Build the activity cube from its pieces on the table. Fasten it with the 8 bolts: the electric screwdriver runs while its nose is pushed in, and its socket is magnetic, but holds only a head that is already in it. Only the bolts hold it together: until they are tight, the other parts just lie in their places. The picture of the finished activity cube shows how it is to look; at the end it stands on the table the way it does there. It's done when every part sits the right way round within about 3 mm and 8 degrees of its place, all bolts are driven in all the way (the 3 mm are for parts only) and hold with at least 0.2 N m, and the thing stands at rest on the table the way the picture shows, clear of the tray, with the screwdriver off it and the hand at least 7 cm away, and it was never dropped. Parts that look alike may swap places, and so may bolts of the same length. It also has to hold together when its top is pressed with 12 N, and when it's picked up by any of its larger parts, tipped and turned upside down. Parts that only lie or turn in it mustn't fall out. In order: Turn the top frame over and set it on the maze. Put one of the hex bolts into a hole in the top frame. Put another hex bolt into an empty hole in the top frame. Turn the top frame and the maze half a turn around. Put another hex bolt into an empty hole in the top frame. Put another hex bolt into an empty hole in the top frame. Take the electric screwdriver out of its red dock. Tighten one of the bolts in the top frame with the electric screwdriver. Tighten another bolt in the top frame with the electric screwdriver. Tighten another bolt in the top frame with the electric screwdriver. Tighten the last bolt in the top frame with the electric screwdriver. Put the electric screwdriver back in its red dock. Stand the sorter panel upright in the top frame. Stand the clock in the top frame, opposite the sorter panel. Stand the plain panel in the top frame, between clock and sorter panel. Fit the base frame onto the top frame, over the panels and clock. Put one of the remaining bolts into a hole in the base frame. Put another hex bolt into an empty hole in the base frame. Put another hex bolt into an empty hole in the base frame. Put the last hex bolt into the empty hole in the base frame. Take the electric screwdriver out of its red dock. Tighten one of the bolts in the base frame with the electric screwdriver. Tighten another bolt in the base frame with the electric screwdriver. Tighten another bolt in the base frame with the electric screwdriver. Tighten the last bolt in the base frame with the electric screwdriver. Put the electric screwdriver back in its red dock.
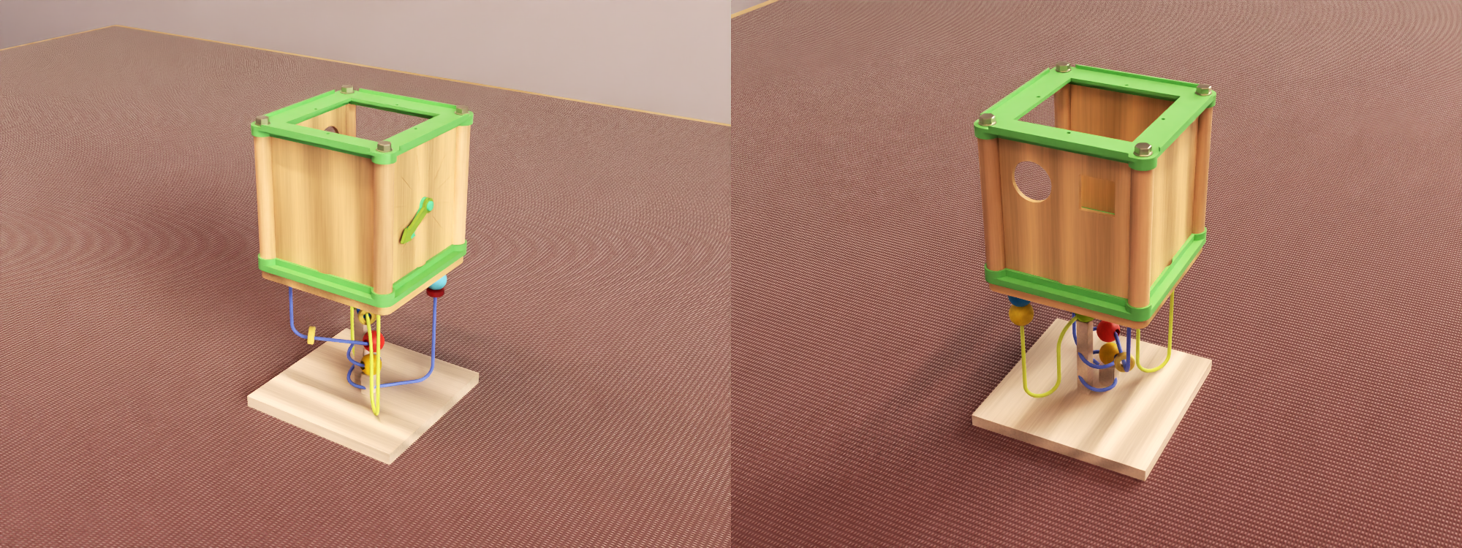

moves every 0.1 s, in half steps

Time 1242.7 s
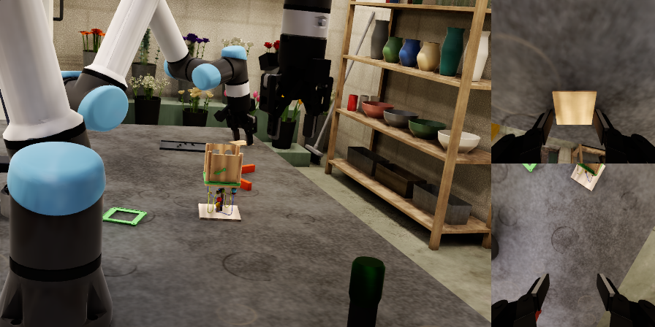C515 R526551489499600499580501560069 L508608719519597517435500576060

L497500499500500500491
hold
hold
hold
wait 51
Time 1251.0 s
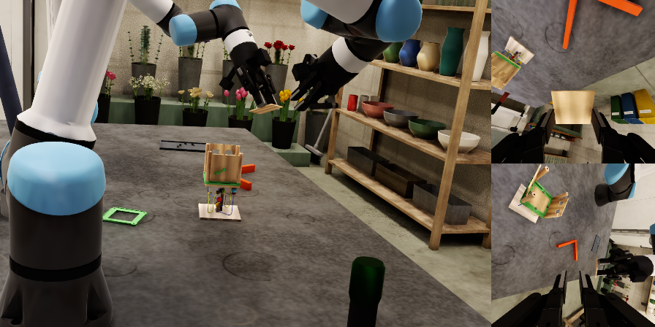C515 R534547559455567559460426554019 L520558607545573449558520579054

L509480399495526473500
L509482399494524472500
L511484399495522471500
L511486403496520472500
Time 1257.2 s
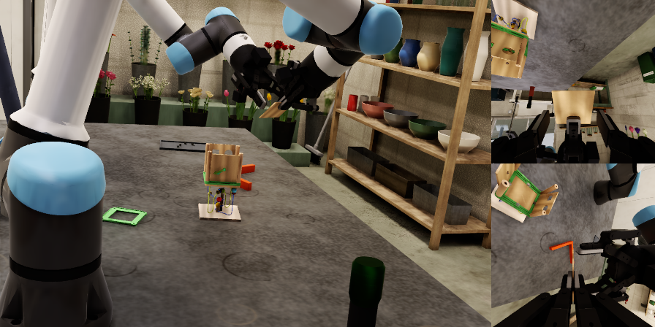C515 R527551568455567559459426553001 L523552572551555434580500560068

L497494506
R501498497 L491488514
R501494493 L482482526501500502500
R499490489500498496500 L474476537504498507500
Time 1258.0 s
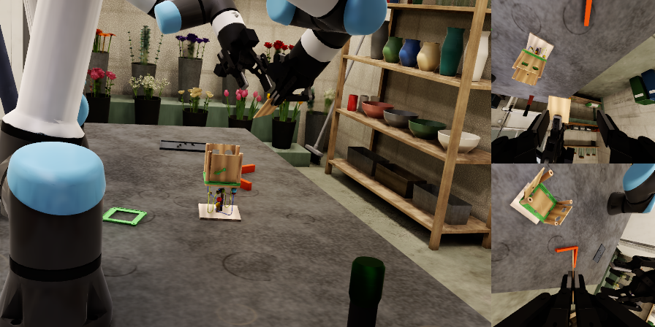C515 R522548562460575553441435548001 L511546589544569443575507566068

R437498468489462454500 L434502584536478549500
R435500469487460455500 L435508585538476550500
R435502469483458457500 L436514584540474549500
R435502467482456458500 L436516584541472546500
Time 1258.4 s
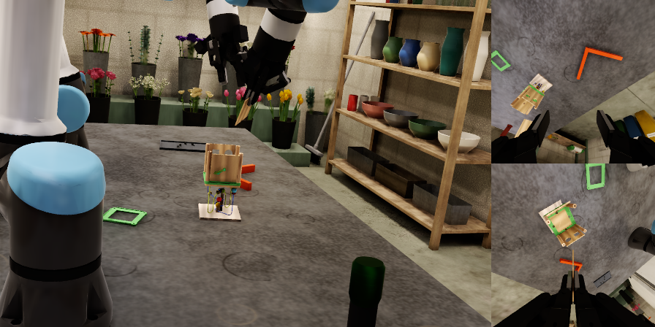C515 R508548556475590536412464531001 L497547607523592470558512581068

R436504466482456462500 L442516574540474540500
R437508468479454466500 L448514564537476535500
R444514471478458468500 L462512548529482525500
R450520475480462475500 L476508531520488516500
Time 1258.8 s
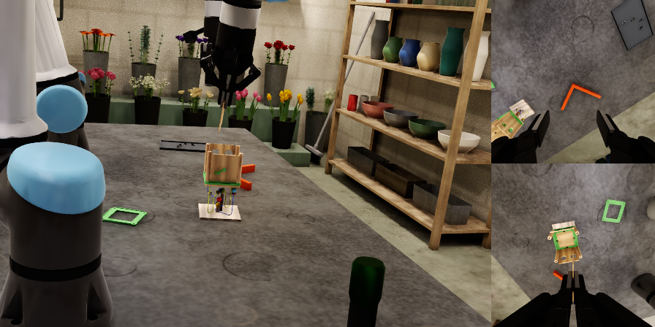C515 R494550548493599515400493500001 L486550621502600497541502591068

R462528480483472482500 L489506517512494509500
R477532487489482488500
R490528494495492496500
R496520497
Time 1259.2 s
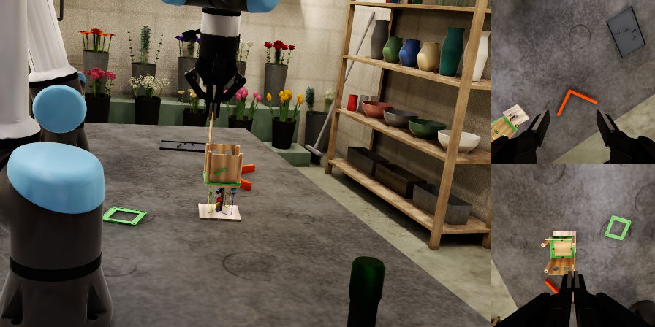C515 R489556546499600507401500488001 L485551623500600501539500592068

R500510500500500500500
hold
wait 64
R500502500
R497504499
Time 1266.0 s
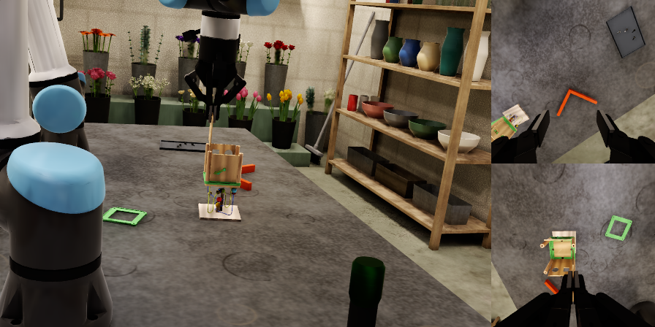C515 R489557546499600507401500488001 L485551623500600501539499592068

R497508499502500499500
R497510499
R500508500
R501506497
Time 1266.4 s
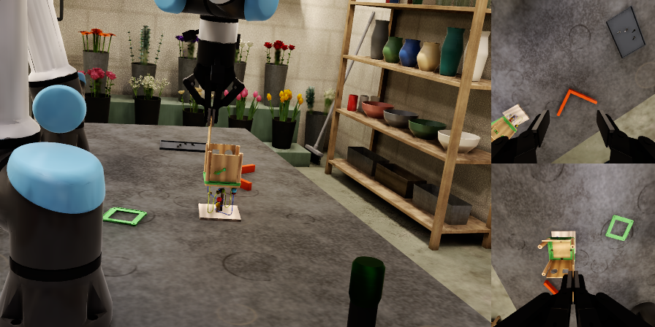C515 R489559546500600508401501488001 L485551623500600501539499592068

hold
R500502500496500500500
R499502503492500498500
R499506503490500499500
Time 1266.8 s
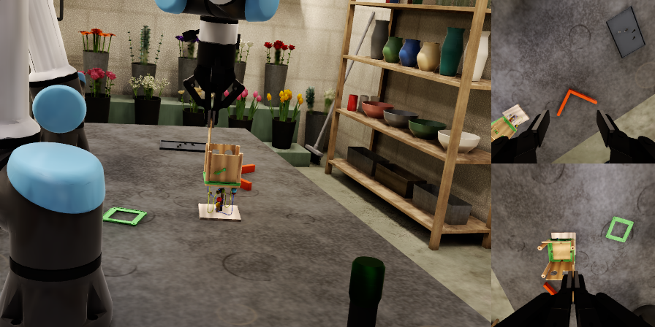C515 R489560545500600505401501488001 L485551623500600501539499592068

R500508504492500498500
R499510503496500500500
R501512502
R503514501
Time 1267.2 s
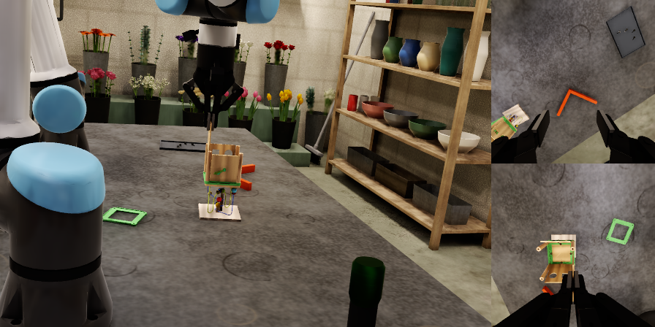C515 R489562546500600501401501488001 L485551623500600501539499592068

R500512500
R500510500
R500510500
R500510500
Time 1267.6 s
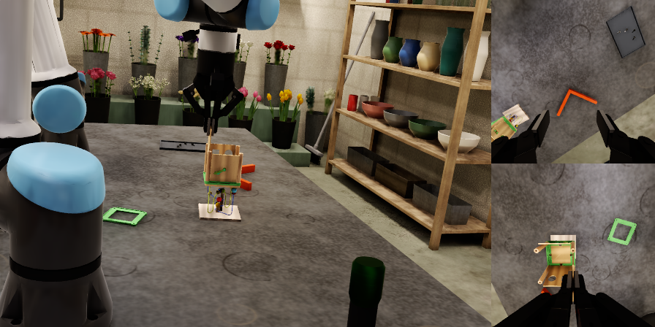C515 R489564546500600501401500488001 L485551623500600501539499592068

R500510500
R500510500
R500510500
R500512500
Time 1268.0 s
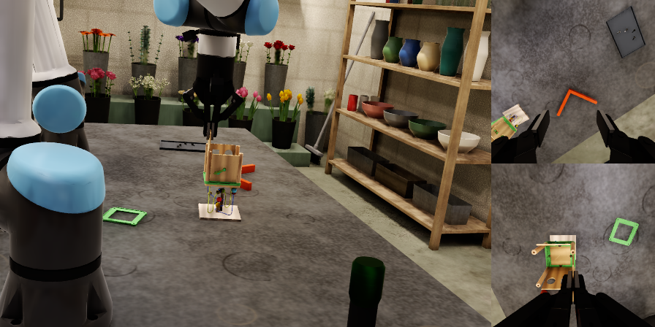C515 R489567546500600501401500488001 L485551623500600501539499592068

R500512500
R502512499
R502512499
R500512500
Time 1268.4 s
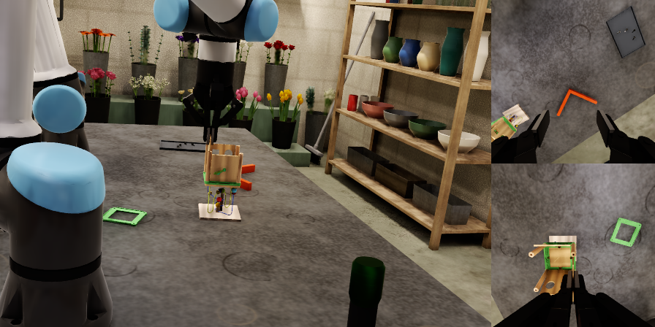C515 R489569546500600501401500488001 L485551623500600501539499592068

R500510500
R500510500
R498510501
R498510501
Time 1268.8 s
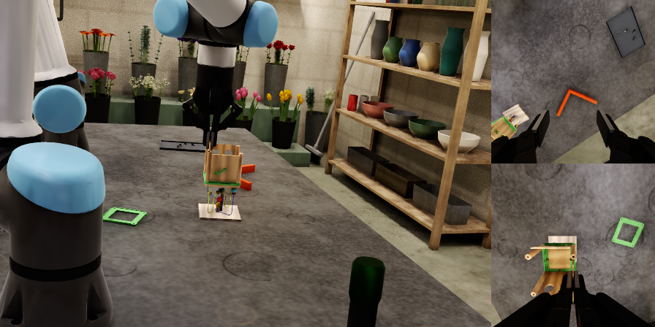C515 R489571546500600501401500488001 L485551623500600501539499592068

R500510500
R500512500
R500510500
hold
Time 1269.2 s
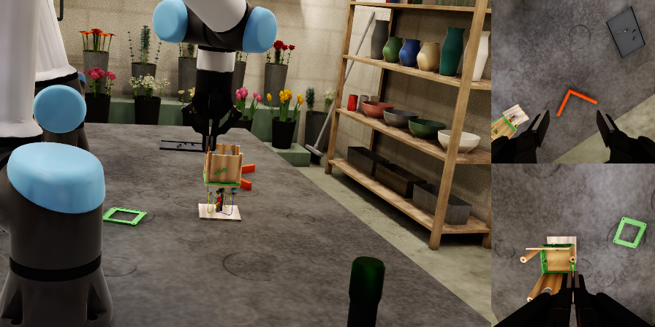C515 R489574546500600501401500488001 L485551623500600501539499592068

hold
hold
hold
hold
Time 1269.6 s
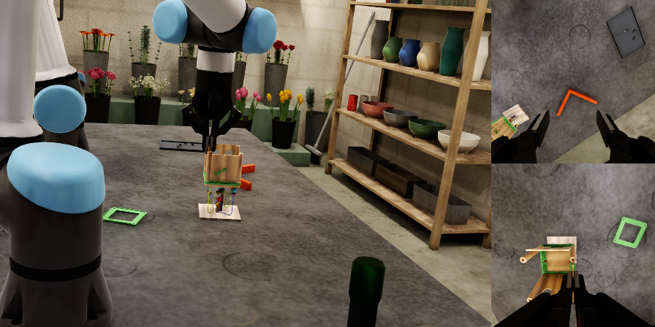C515 R489574546500600501401501488001 L485551623500600501539499592068

hold
hold
hold
hold
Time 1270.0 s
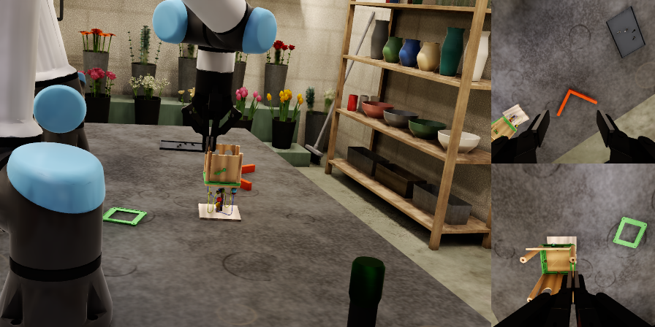C515 R489574546500600501401501488001 L485551623500600501539499592068

hold
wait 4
R500502500
R502504499
R502506499
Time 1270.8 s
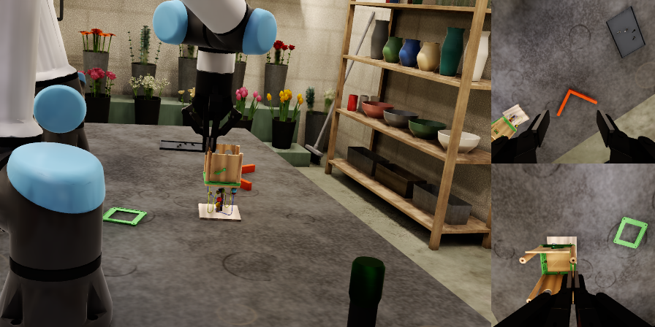C515 R489574546500600501401500488001 L485551623500600501539499592068

R500506500
hold
R501502502
R503502501
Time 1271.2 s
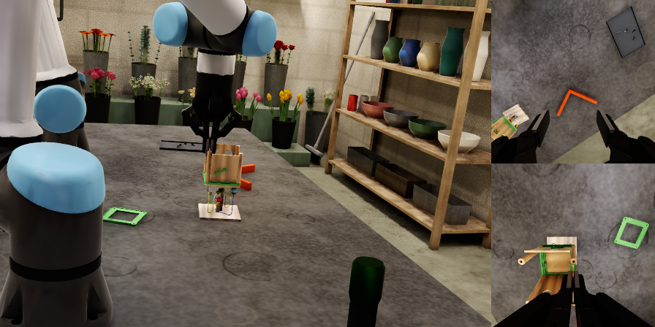C515 R489575546500600501401500488001 L485551623500600501539499592068

hold
R504500498
hold
R503500501
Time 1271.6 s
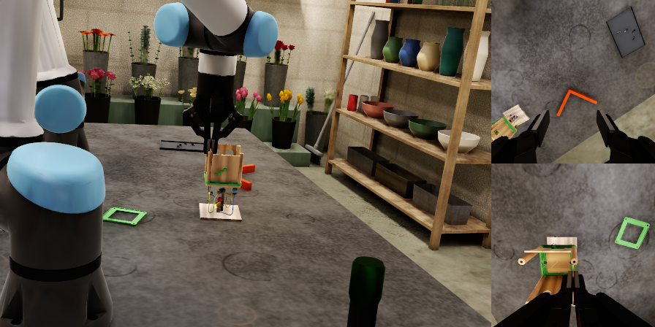C515 R490575546500600501401500488001 L485551623500600501539499592068

hold
R498500501
R496500500
R496500500
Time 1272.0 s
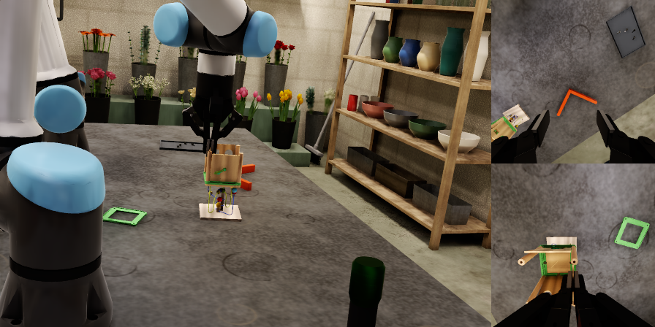C515 R489575546500600501401501488001 L485551623500600501539499592068

R497502499
R500504500
hold
hold
hold
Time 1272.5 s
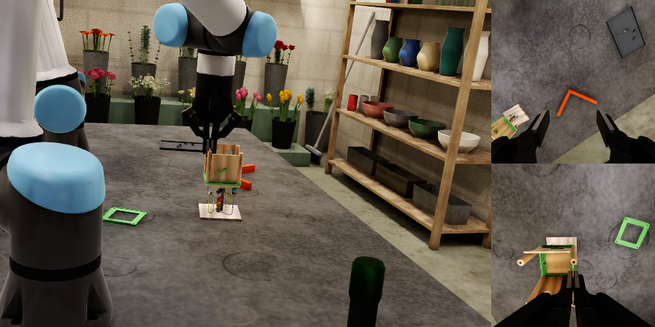C515 R489576546501600501401501488001 L485551623500600501539499592068

hold
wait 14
R495502498503500494500
R492500498502500483500
R488502499504500478500
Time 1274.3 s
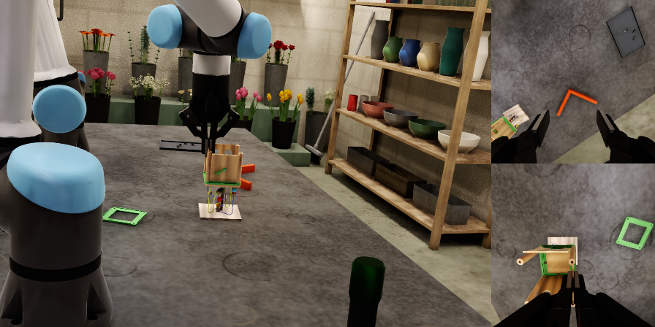C515 R488576546506600502401507488001 L485551623500600501539499592068

R488502499504500478514
R493502499503500485508
hold
hold
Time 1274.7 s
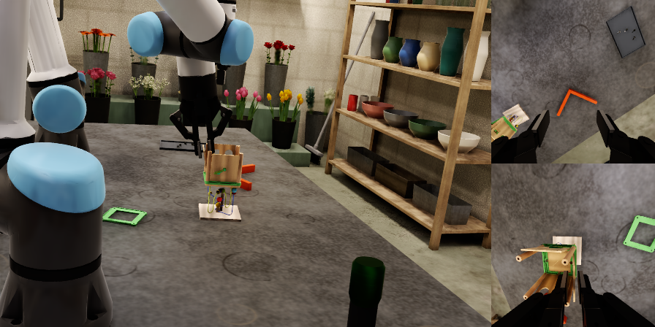C515 R487576546517598504402518488014 L485551623500600501539499592068

hold
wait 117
R500498500
R498494501
R496488500499500498505
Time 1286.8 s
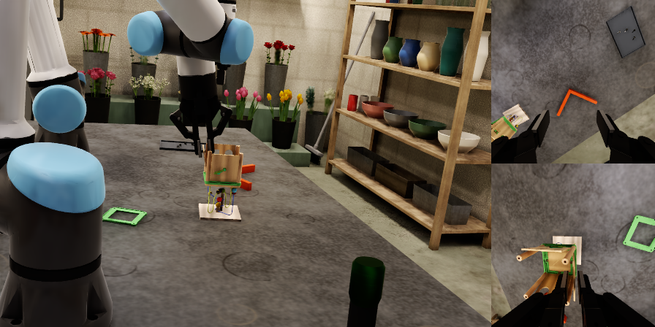C515 R487575546517598504402518488014 L485551623500600501539499592068

R492476498499498498500
R486464494498494501512
R472462486496482502500
R459466479493470504518
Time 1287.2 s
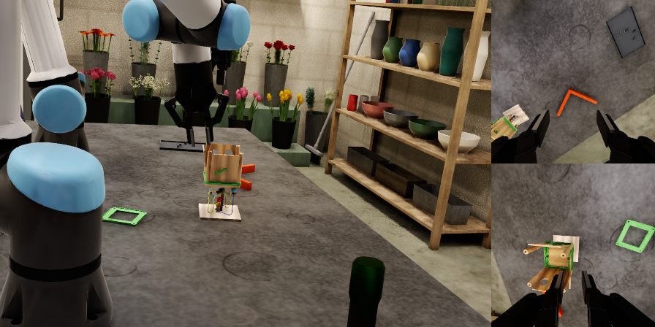C515 R483569545517598504403518482026 L485551623500600501539499592068

R444484471491456505500
R433502468490444507512
R431524465490440507500
R432542466490436507509
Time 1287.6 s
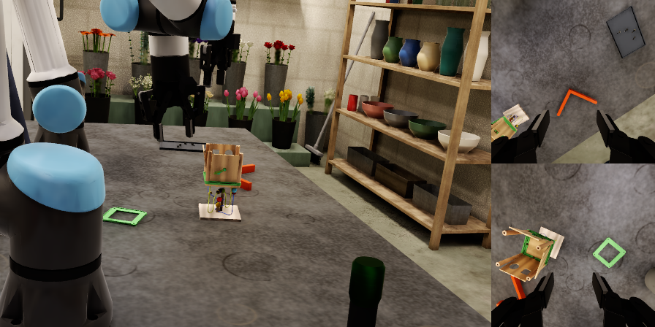C515 R470569538512599503417511445058 L485551623500600501539499592068

R439558467490436507500
R444566471491436509509
R446574472493436508500
R453574476496440509504
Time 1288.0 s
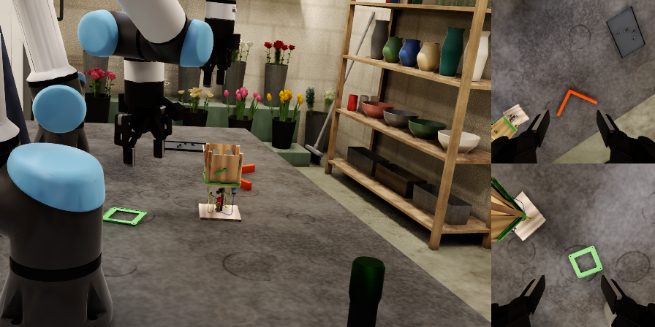C515 R457583532505600501452503412079 L485551623500600501539499592068

R462574480498446508500
R474570485498456505500
R484562491500472504500
R491550496501486502500
